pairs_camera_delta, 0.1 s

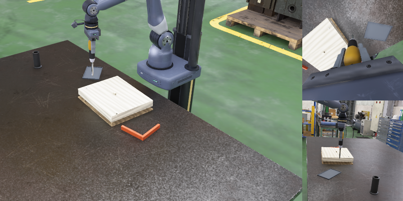R -312 -270 1953, -6 84 53, -41 -51 76, 36. Base. Camera 1062, 5 -84 -54

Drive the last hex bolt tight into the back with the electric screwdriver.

position x=+28 y=-9 z=-2 rotation rx=-0.8 ry=+13.1 rz=+8.3 grip=-36
